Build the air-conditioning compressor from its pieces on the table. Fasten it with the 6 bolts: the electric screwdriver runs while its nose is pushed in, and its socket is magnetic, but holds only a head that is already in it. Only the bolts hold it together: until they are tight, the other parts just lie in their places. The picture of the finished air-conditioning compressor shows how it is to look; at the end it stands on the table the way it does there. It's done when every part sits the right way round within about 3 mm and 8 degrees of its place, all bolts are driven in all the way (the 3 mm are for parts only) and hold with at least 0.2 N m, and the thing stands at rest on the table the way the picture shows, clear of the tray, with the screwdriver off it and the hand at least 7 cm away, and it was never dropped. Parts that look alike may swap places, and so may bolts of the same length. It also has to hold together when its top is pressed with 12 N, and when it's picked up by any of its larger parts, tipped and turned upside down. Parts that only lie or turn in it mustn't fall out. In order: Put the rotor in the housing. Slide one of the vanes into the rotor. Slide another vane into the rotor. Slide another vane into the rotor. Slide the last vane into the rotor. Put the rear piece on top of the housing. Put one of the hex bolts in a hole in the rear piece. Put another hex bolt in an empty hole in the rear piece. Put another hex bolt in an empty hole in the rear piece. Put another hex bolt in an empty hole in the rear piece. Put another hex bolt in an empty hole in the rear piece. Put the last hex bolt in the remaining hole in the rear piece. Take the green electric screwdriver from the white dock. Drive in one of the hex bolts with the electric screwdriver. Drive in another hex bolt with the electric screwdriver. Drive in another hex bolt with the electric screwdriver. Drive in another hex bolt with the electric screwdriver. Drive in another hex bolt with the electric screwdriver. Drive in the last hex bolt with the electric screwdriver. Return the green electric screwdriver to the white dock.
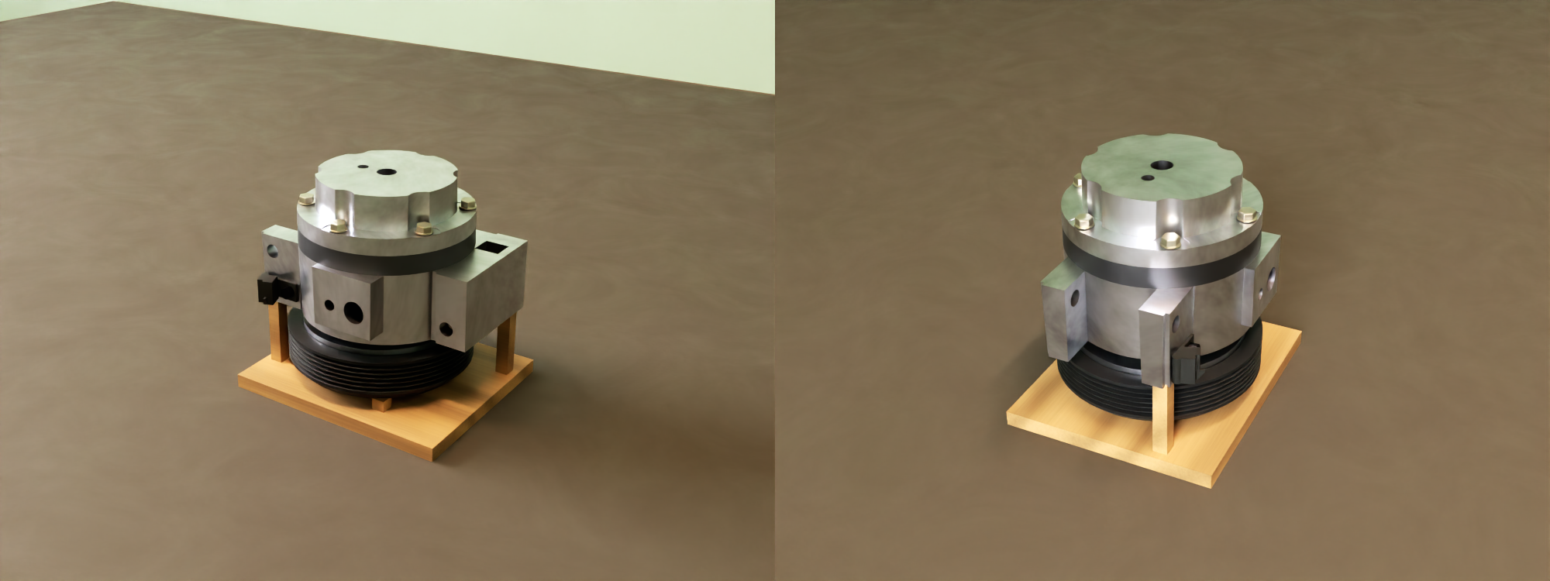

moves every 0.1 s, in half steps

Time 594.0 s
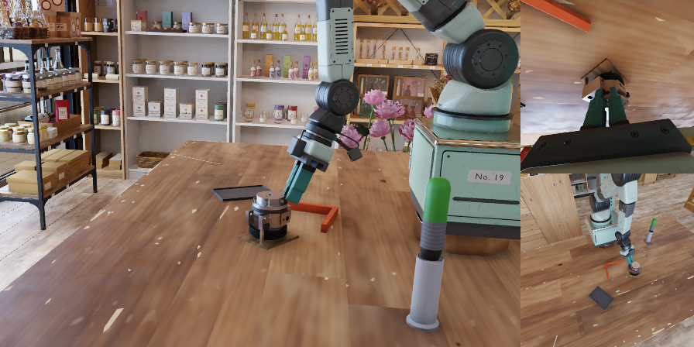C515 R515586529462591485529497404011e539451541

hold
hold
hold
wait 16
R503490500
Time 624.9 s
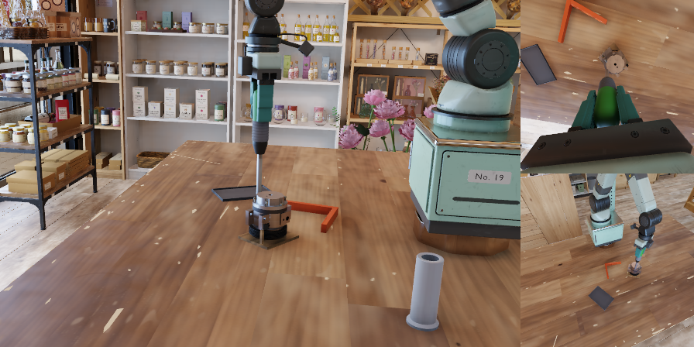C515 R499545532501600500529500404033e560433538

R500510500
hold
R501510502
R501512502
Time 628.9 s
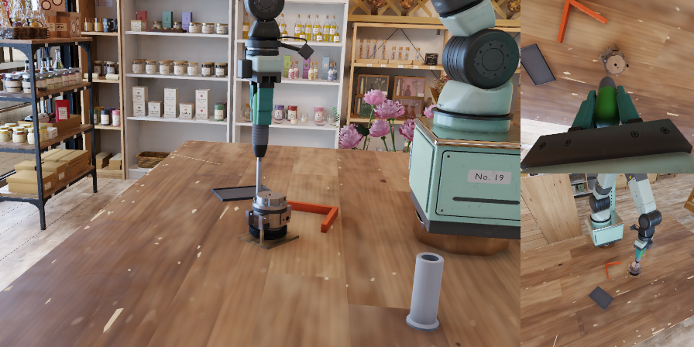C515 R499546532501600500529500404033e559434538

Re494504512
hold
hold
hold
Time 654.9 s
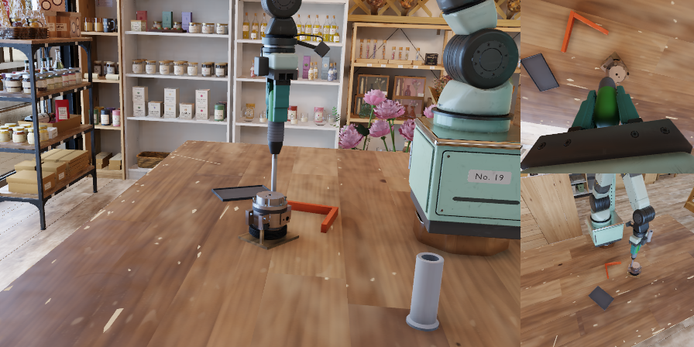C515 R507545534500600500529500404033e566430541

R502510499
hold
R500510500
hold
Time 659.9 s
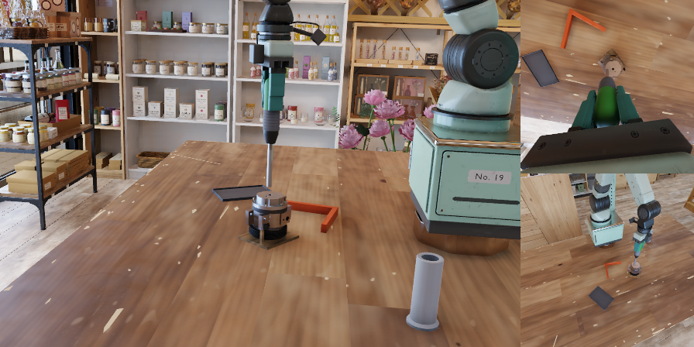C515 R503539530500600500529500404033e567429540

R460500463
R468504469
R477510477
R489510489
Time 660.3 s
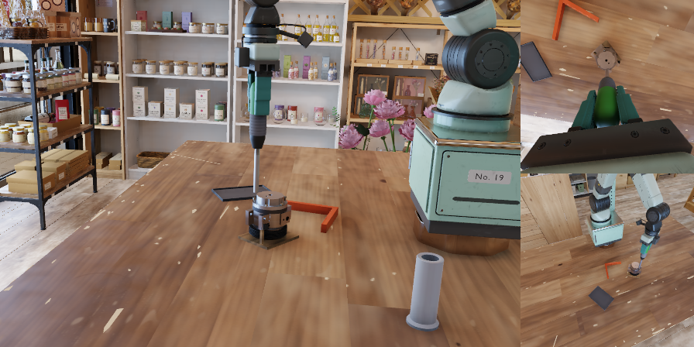C515 R497541524500600500529500404033e561433537

hold
hold
hold
hold
R500498500
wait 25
R499500498
R497502500
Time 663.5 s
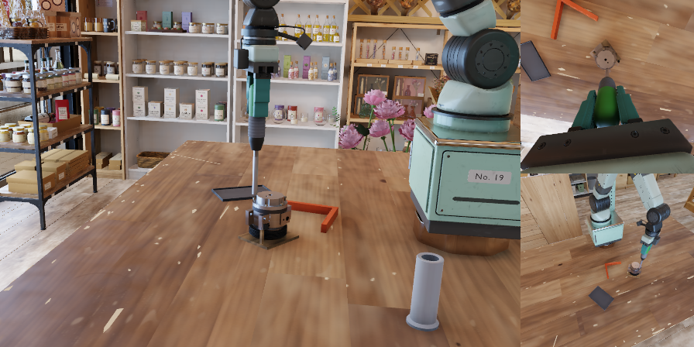C515 R497541524500600500529500404033e561433537

R499502498
R500502500
R500502500
R501504502
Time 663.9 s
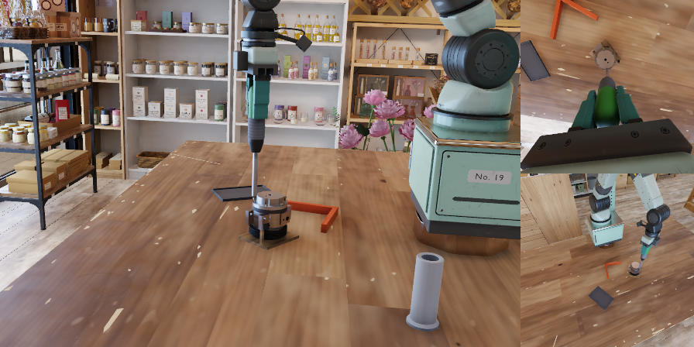C515 R497542524500600500529500404033e560433537

R503504500
R503502500
R500502500
R500502500
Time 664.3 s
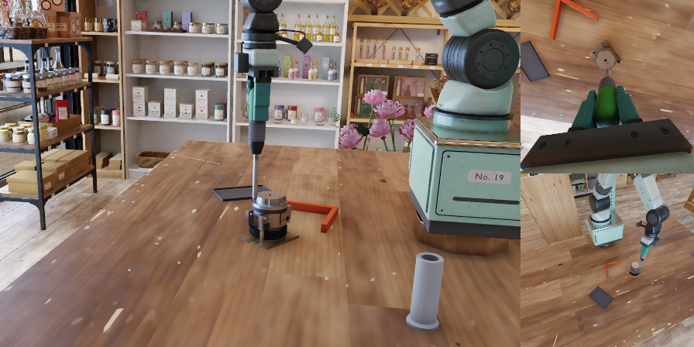C515 R497543524500600500529500404033e560434537

R500498500
hold
hold
hold
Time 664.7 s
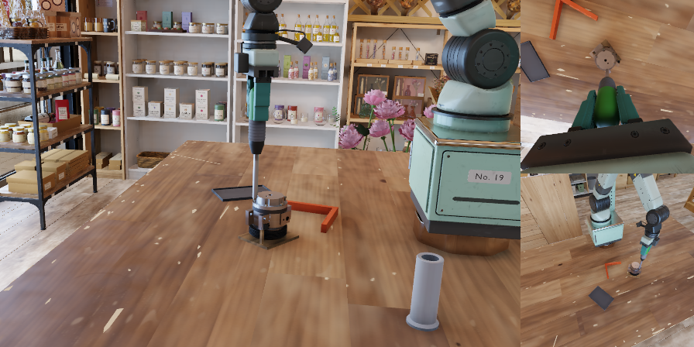C515 R497543524500600500529500404033e560434537

hold
hold
hold
hold
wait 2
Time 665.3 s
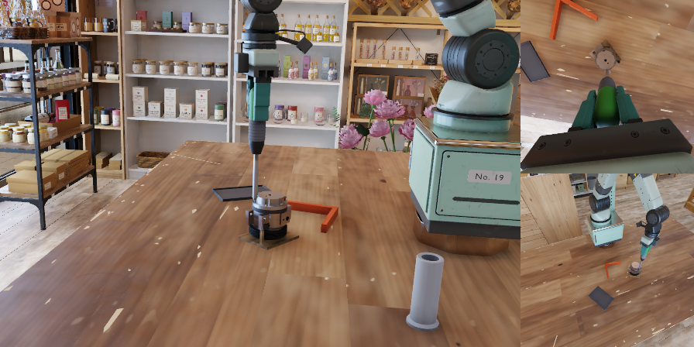C515 R497543524500600500529500404033e560434537

hold
hold
hold
R500502500
R500506500
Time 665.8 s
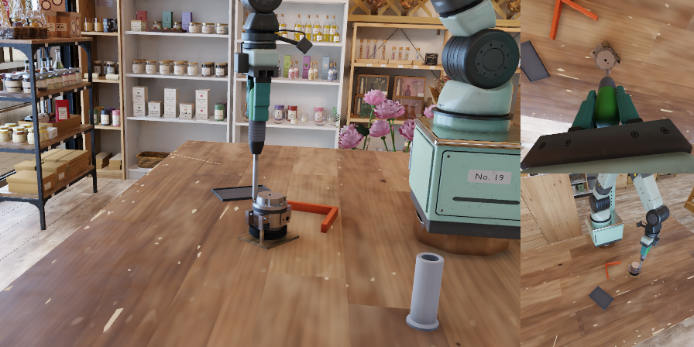C515 R497543524500600500529500404033e560434537

R501512502
R501512502
hold
R500508500
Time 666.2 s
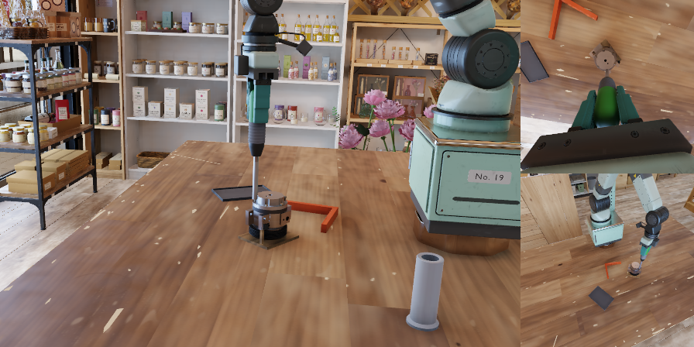C515 R497544524500600500529500404033e559434537

R500508500
R500510500
hold
R501508502
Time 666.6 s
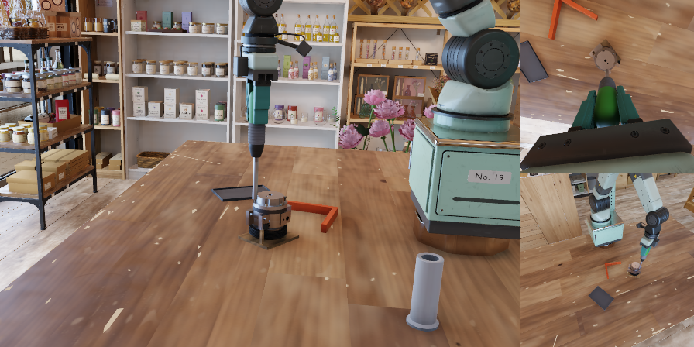C515 R497545524500600500529500404033e559434537

R501510502
hold
R500510500
hold
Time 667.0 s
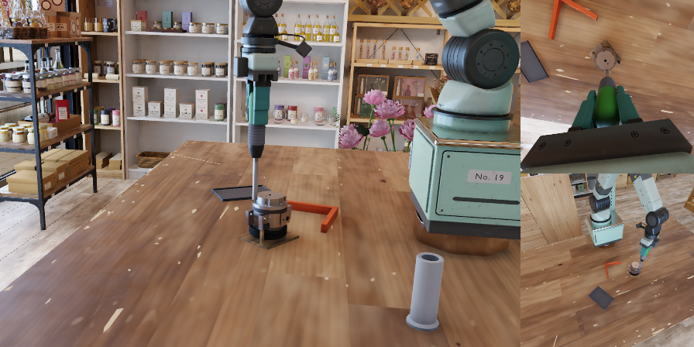C515 R497545524500600500529500404033e559434537

R501512502
hold
hold
hold
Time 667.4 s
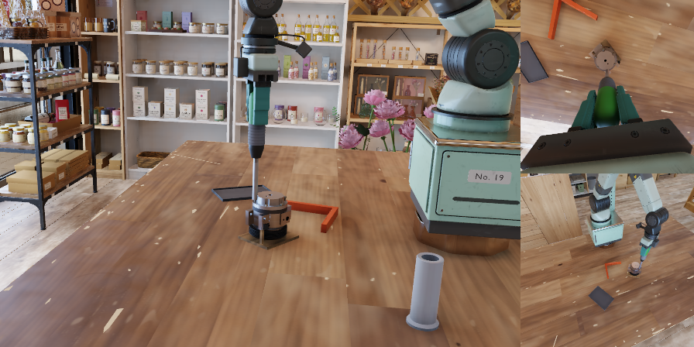C515 R497545524500600500529500404033e558434537

hold
hold
hold
R500512500
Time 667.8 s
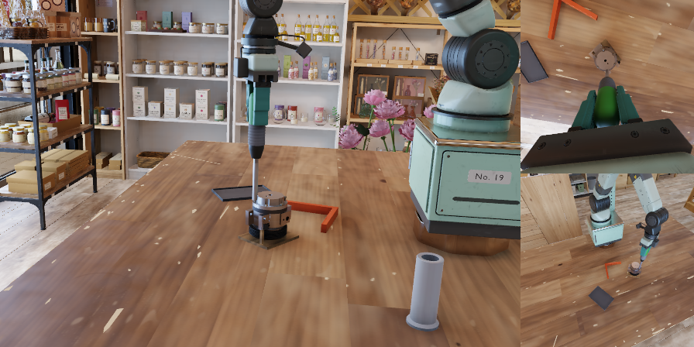C515 R497545524500600500529500404033e558434537

hold
hold
hold
hold
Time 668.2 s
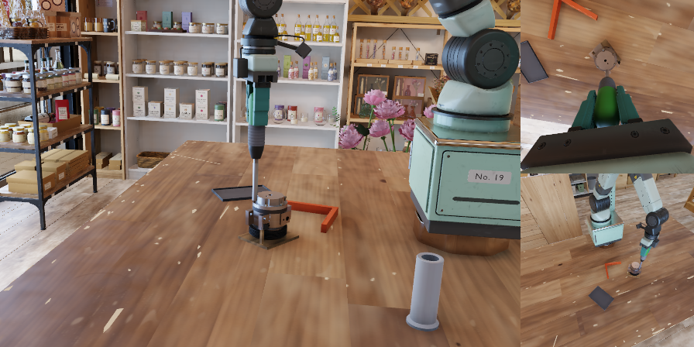C515 R497546524501600500529500404033e558435537

hold
hold
R501512502
hold
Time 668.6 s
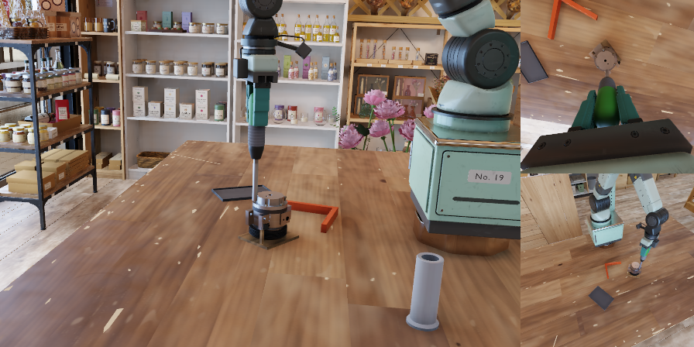C515 R497546524500600500529500404033e558435537

hold
hold
hold
hold
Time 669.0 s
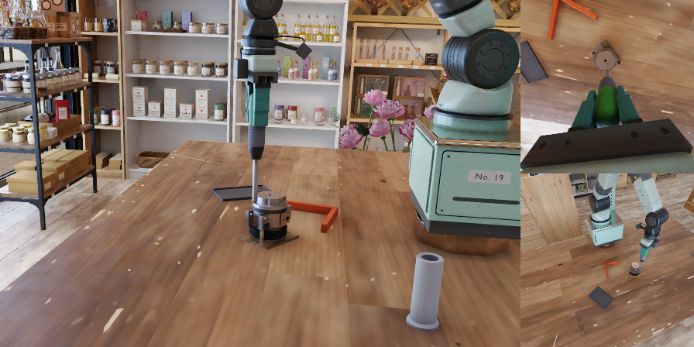C515 R497546524500600500529500404033e558435537

hold
R501512502
hold
hold
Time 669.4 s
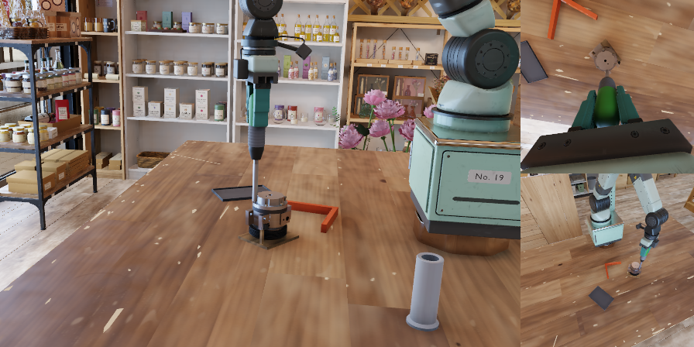C515 R497546524500600500529500404033e558435537

hold
hold
hold
hold
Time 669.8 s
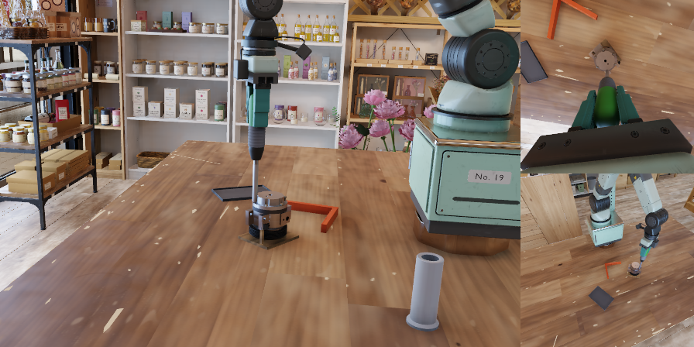C515 R497546524500600500529500404033e558435537

R500512500
hold
hold
hold
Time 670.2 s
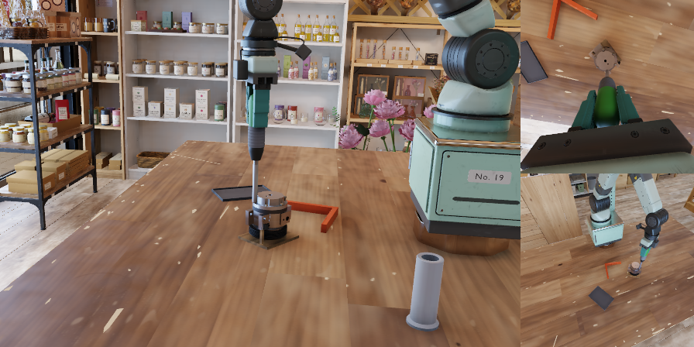C515 R497546524501600500529500404033e558435537

hold
hold
hold
hold
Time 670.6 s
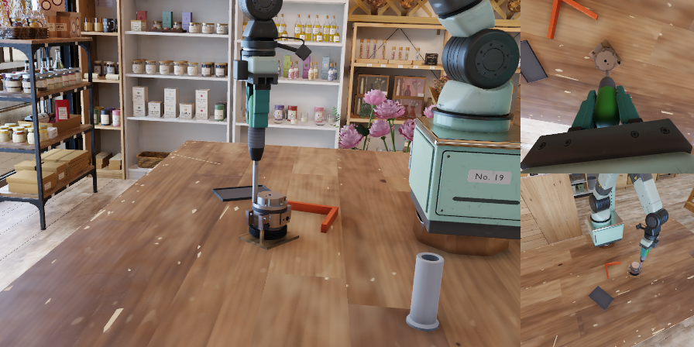C515 R497546524500600500530500405033e558435537

hold
hold
hold
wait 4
R501504502
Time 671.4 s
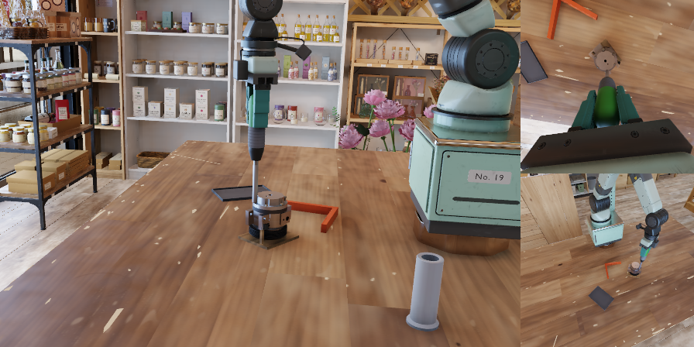C515 R497546524500600500529500404033e558435537

R501490502
R503476500
R503462500
R515458503
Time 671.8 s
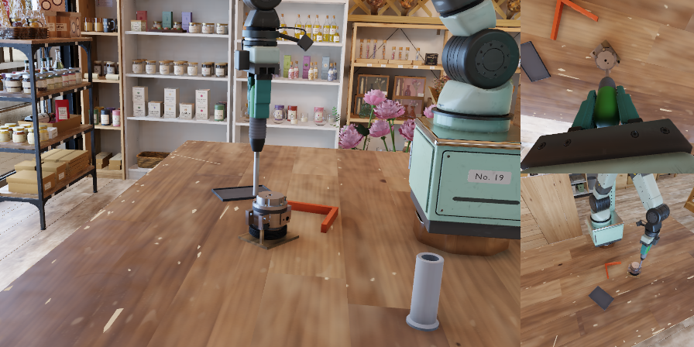C515 R498541524500600500529500404033e561433537

R540476512
R558492518
R560498519
R552500515
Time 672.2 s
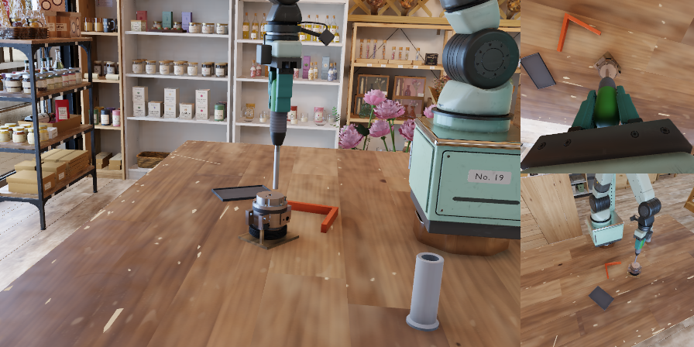C515 R509539528500600500529500404033e570428539

R539508510
R523510507
R510504503
hold
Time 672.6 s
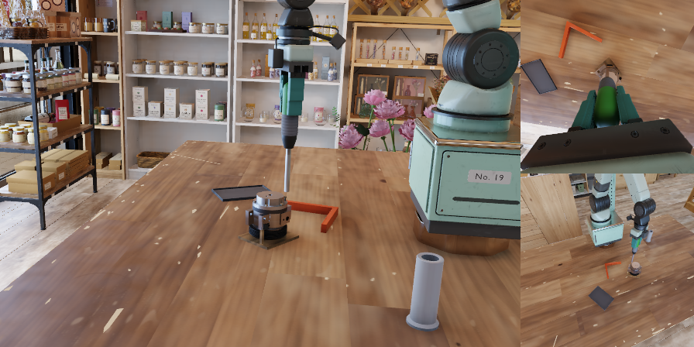C515 R513541529500600500529500404033e573427539

hold
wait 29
R498500501
R497502500
R497504500
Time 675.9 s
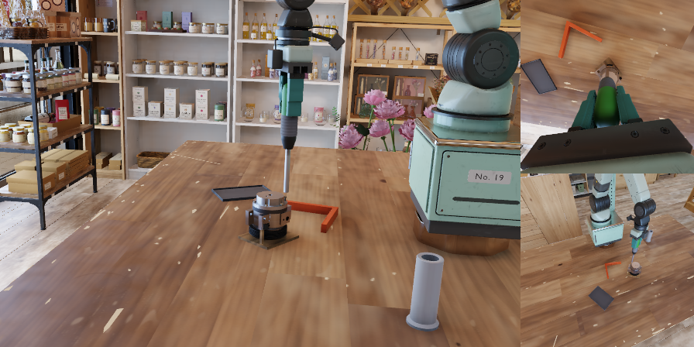C515 R513541529500600500529500404033e572427539

R499504498
R499504498
R497504500
R497504500
